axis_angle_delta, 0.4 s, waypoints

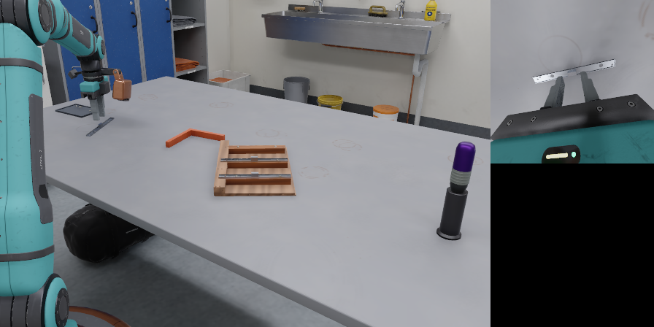R 432 670 44, 1 0 -100, 68 74 0, 32. Base. Camera 40 -858 526, 49 77 -41, 84 -54 -1

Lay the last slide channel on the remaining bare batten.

position: -0.1 -0.2 -2.7; rotation: 0.41 0.91 0.00 0.5
